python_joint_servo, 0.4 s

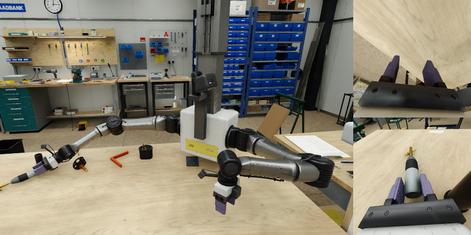R joints 91 61 -126 45 -117 -7 51, 672 -733 45, 91 -25 -32, -27 -96 0, 37. L joints 100 60 -88 117 -81 97 -43, 450 291 142, 0 0 -100, -99 17 0, 56. Torso joints 132. Base. Camera 1063 489 689, -79 -53 -32, -56 83 -1
right.servo_j([1.596, 1.073, -2.193, 0.793, -2.048, -0.130, 0.896])
right.gripper.move(0.037)
left.servo_j([1.748, 1.051, -1.537, 2.036, -1.407, 1.699, -0.746])
left.gripper.move(0.056)
torso.move(0.132)
base.move(0.000, 0.000, 0.000)

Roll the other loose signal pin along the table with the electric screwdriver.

right.servo_j([1.643, 1.089, -2.308, 0.819, -2.117, -0.248, 0.980])
right.gripper.move(0.000)
